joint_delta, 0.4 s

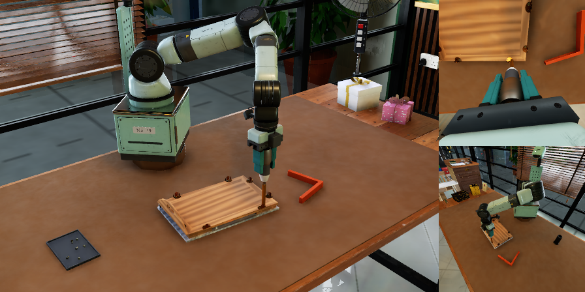R joints -9 70 -71 100 -108 -69 136, 408 -315 165, -1 0 -100, 65 76 0, 37. Camera 485 -1601 875, -14 88 -45, 99 15 -2

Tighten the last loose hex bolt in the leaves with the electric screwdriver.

R501502502501502502499463
